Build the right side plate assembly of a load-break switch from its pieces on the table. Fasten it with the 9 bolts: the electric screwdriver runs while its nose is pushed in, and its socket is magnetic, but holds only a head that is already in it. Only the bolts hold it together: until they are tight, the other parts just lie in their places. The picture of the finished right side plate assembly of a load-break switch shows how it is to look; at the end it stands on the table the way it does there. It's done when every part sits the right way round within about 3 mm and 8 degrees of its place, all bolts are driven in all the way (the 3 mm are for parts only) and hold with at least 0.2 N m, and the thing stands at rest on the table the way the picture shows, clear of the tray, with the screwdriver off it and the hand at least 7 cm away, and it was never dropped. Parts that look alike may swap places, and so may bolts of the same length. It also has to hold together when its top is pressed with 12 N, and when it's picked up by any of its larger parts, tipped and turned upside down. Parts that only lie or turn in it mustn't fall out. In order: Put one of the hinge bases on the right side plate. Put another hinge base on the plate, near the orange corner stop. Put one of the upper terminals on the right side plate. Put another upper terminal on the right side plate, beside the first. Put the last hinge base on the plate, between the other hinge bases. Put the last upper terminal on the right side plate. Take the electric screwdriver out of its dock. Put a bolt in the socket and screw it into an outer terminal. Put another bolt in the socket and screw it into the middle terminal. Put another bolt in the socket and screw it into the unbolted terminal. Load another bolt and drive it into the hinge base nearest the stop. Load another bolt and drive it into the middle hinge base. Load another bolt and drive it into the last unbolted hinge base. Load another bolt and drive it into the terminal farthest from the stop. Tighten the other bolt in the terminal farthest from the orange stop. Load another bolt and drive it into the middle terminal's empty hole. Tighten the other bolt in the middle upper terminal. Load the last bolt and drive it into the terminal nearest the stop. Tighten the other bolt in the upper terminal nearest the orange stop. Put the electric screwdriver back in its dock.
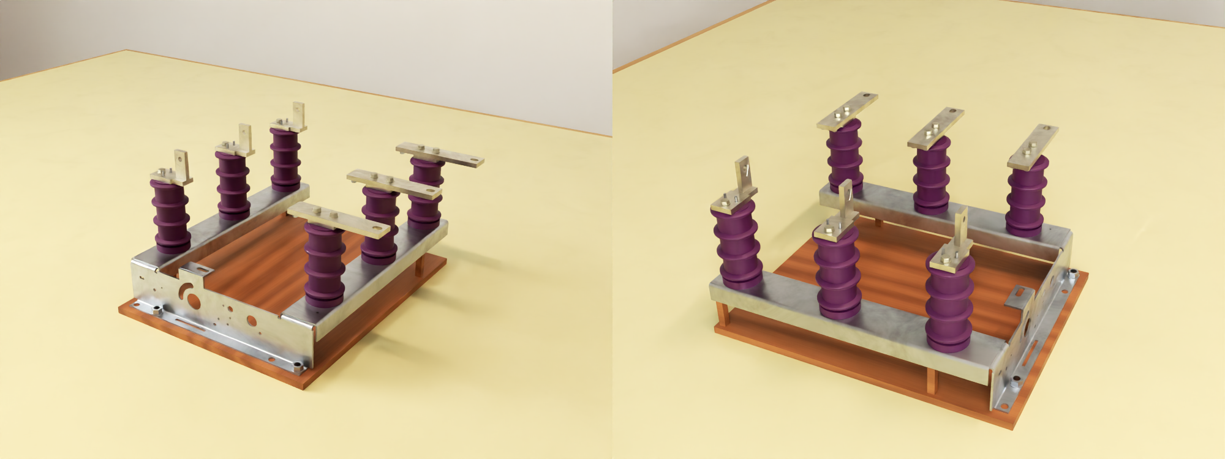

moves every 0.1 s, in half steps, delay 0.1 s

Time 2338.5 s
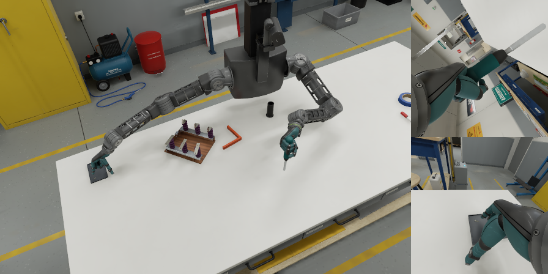C546 R328824509502592462401507512070t515488623i515601625m506543574r490540566e415780592 L575769476526504403597496526000t536437603i520464569m505465569r491468563e649798583

hold
hold
hold
Lm500488491
hold
hold
hold
hold
hold
hold
hold
hold
hold
hold
hold
Lm501489491
hold
hold
hold
hold
Lm500488491
hold
hold
Lm499489491
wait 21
R500504492
R496508484
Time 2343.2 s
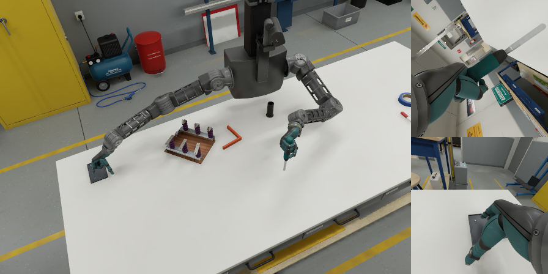C546 R328824509502592462401507512070t515488623i515601625m506543574r490540566e415780592 L576769476526504403597496526000t536437603i520464569m505465569r491468563e649798583

R493508479
R493510479
R495512479502500500500 Lm500488491
R499512486
R500510492
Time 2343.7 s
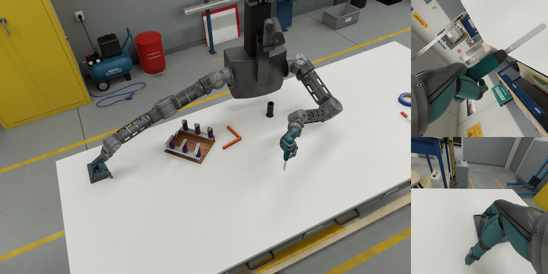C546 R327827504503593463401507511070t515488623i515601625m506543574r490540566e419778581 L576769476526504403597496526000t536437603i520464569m505465569r491468563e649798583

R500510498
R500506500 Lr500491490
R504502499i500505498
R508502498i500506498
R508502500i500506498
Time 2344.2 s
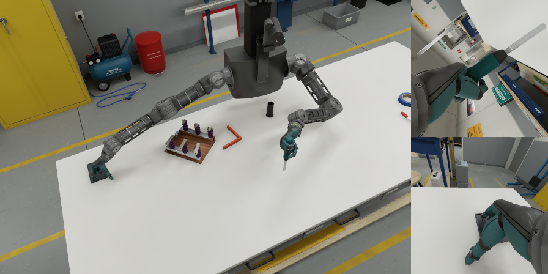C546 R328829503502593463401507511070t515488623i515602625m506543574r490540566e420778579 L575769476526504403597496526000t536437603i520464569m505465569r491468563e649798583

R510500500i499505498
R510500500i499503499
R510500500
R510500500
R509500502
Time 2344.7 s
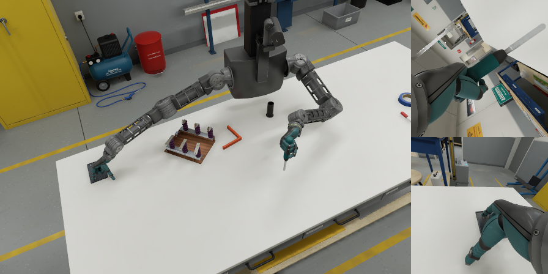C546 R330829503502593463401507512073t515487623i515608623m506543574r490540566e418780584 L576769476526504403597496525000t536437603i520464569m505465569r491468563e649798583

R509500504i500498501
R509500504
R507500504i500497501
R507498504e490494519
R507500504 Lr499492490
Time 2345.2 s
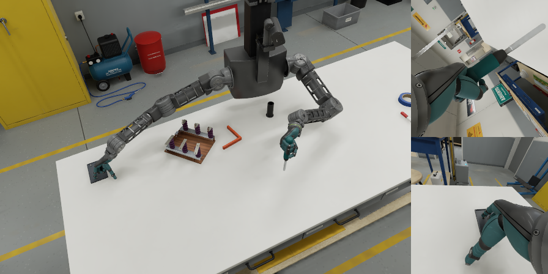C546 R332829505502593463401507512072t515487623i515606623m506543574r490540566e416781589 L576769476526504403597496525000t536437603i520464569m505465569r491468563e649798583

R505500503 Li502492488
R505500503
R505500503
R503500505 Li501492488
hold
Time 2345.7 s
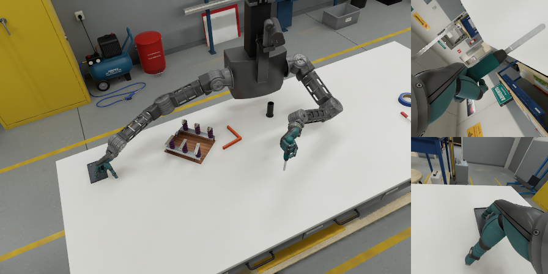C546 R333829506502593463401507512072t515488623i515605624m506543574r490540566e415780592 L576769476526504403597496526000t536437603i520464569m506465569r491468563e649798583

R501500504
R503500503
R503500503 Lr499491491
R501500504
R501500504
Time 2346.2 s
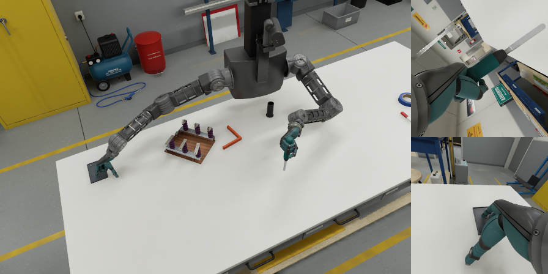C546 R334829507502593463401507512072t515488623i515605624m506543574r490540566e414781594 L576769476526504403597496526000t536437603i520464569m506465569r491468563e649798583

R501500504
R500498502
R500494502
R500484500
R500476502
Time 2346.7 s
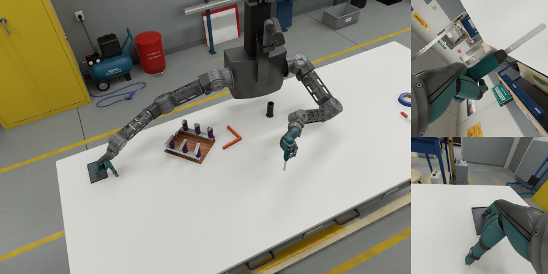C546 R334828508502593463401507512072t515488623i515605624m506543574r490540566e414782596 L576769476526504403597496526000t536437603i520464569m506465569r491468563e649798583

R497478513
R494486526
R493496531
R494502526
R496502516 Lm500489491
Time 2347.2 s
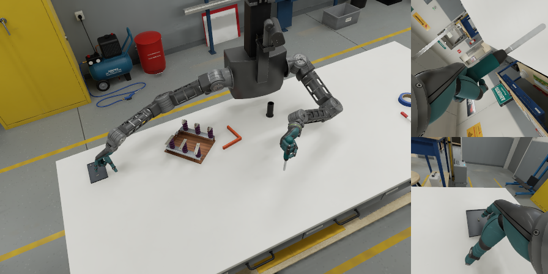C546 R333824513502593463401507512072t515488623i515605624m506543574r490540566e414784600 L576770476526504403597496525000t536437603i520464569m506465569r491468563e649798583

hold
hold
hold
hold
R500500500 Li501492488
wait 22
Lr500492490
hold
hold
hold
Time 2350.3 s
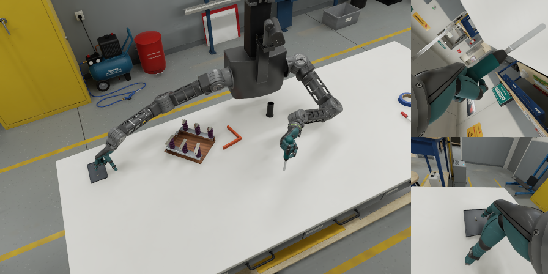C546 R332824515502593463401507512072t515488623i515605624m506543574r490540566e414785601 L576769476526504403597496526000t536437603i520464569m505465569r491468563e649798583

hold
hold
hold
hold
hold
hold
hold
Lr499491491
hold
hold
Lm499489491
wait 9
Lm500489491
hold
hold
hold
hold
hold
hold
Li500492488
hold
Lm500488491
hold
Li501492488
hold
hold
hold
Lr499492490
hold
hold
Lm501489491
Li502492488
hold
hold
hold
Lm499488491
hold
Li501492488
R500500498
R500504490
R500506482498498500500e499484488
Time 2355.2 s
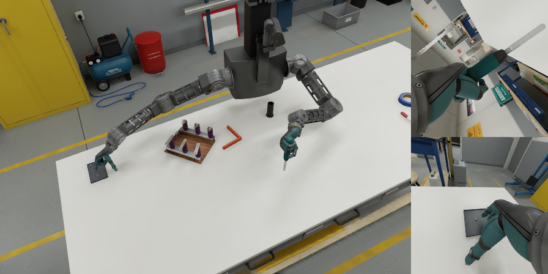C546 R332824514502593463401507512072t515488623i515605624m506543574r490540566e414785601 L576769476526504403597496526000t536437603i520464569m505465569r491468563e649798583

R500510475
R500514473
R500514484
R501512494 Lr500491491
R500510500
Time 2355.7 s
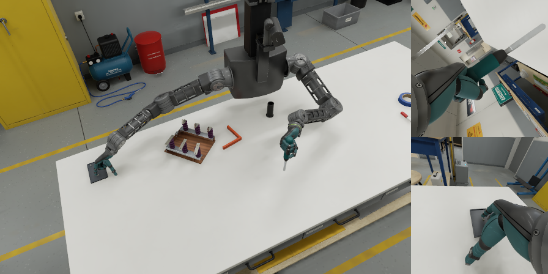C546 R332827509502592462401507511072t515488623i515605624m506543574r490540566e414781596 L576769476526504403597496526000t536437603i520464569m505465569r491468563e649798583

hold
R502502501
R507502502
R511502503
R509502504
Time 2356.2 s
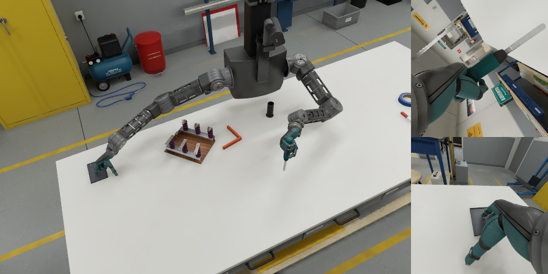C546 R333828510502592462401507511072t515488623i515606623m506543574r490540566e414782597 L575769476526504403597496526000t536437603i520464569m505465569r491468563e649798583

R507500502
R507500502
R506500501 Lm500489491
R506502501i500499500
R504502501
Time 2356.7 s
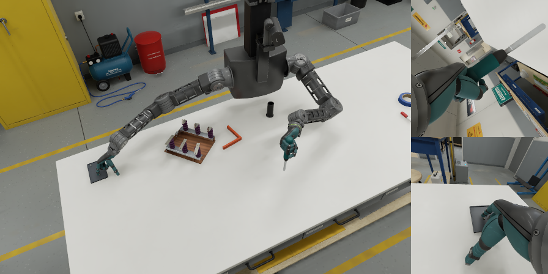C546 R335828510502592462401507511072t515488623i515606623m506543574r490540566e414784599 L576769476526504403597496526000t536437603i520464569m506465569r491468563e649798583

R504502501 Lr499492491
R506500501
R507500502i500497501
R505502503i500495501
R504502501i500495502
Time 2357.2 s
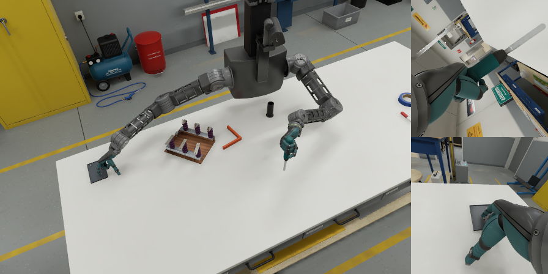C546 R336828511502592462401507511071t515488623i516605624m506543574r490540566e414785601 L576769476526504403597496526000t536437603i520464569m506465569r491468563e649798583

R506500501i500494502
Ri499494502
R504502501
R504500501i499501500 Li500492488
Ri500503499
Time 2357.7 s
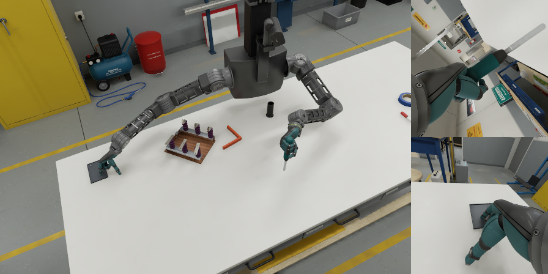C546 R337829511502592462401507511068t515488623i515598626m506543574r490540566e414786602 L576769476526504403597496526000t536437603i520464569m506465569r491468563e649798583

R502496500i500505498
R502486500i500505498
R500478500
R498478509
R497482521 Li501492487
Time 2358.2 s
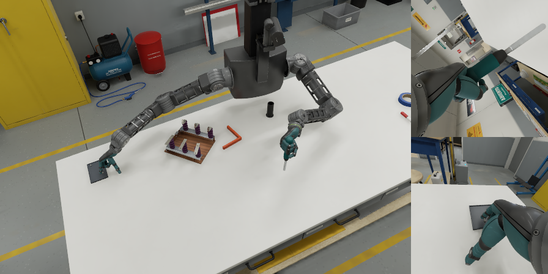C546 R338825511502592462401507511069t515488623i515601625m506543574r490540566e414786602 L576769476526504403597496526000t535437603i519464569m506465569r491468563e649798583

R497494528
R496502526
R499502513
hold
R500498498
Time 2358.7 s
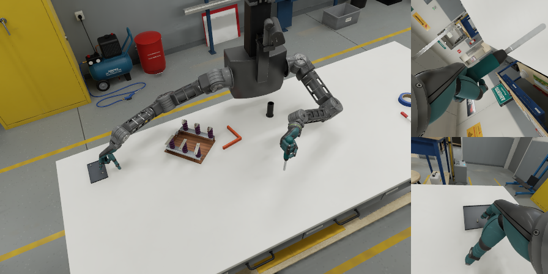C546 R337824517502592462401507511069t515488623i515601625m506543574r490540566e414789606 L576769476526504403597496526000t536437603i519464569m506465569r491468563e649798583

hold
R500500500 Li502492488
hold
hold
hold
hold
hold
hold
hold
hold
hold
Li501492488
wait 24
Li500492487
hold
hold
hold
hold
Li501492488
hold
hold
hold
hold
hold
Lm499489491
hold
Li502492488
hold
hold
hold
hold
Lm500489491
hold
hold
hold
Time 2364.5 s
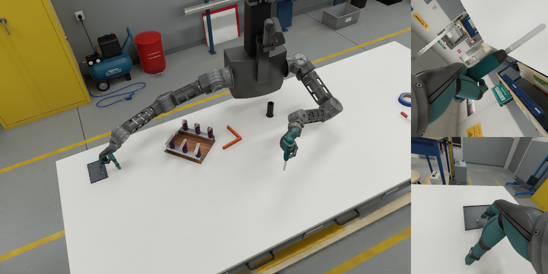C546 R337824517502592462401507511069t515488623i515601625m506543574r490540566e414789606 L576769476526504403597496526000t536437603i520464569m505465569r491468563e649798583

hold
hold
hold
Li501492488
Lm500489491
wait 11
R504506499
R508512500
R508518500500502500500
R504518499
R502514500e499498504
R500510500
